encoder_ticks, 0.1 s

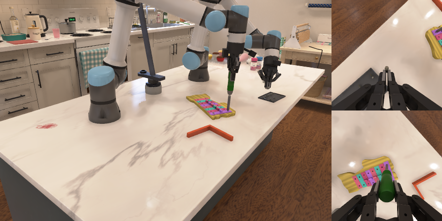R joints 29 16 94 109 90 -11, 498 -17 201, -1 -1 -100, 65 -76 0, 29. L joints -14 11 124 140 60 118, 578 286 98, 18 -47 -87, -77 -61 17, 3. Camera 979 -1115 516, -57 72 -39, 78 62 1
2383,2224,3117,3284,3068,1924,29,1892,2178,3462,3637,2734,3390,3

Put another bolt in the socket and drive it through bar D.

2383,2226,3123,3292,3067,1924,0,1878,2189,3493,3673,2645,3320,0
